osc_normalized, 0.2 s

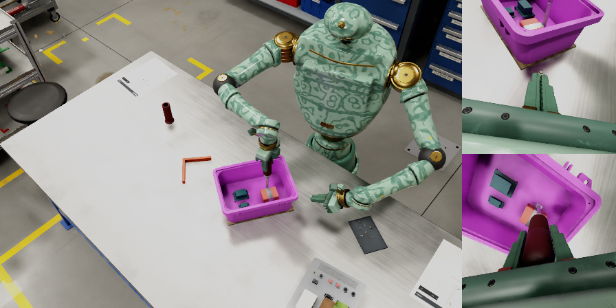R 481 -131 190, 0 0 -100, -100 9 0, 35. L 479 73 83, 0 -84 -54, -100 0 0, 2. Base. Camera 1448 301 1521, -55 -34 -76, -47 88 -6

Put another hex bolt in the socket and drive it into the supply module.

[0.006, 0.003, 0.039, 0.000, 0.000, 0.000, 0.60, 0.000, 0.000, 0.000, 0.000, 0.000, 0.000, 1.00, 0.000, 0.000, 0.000]
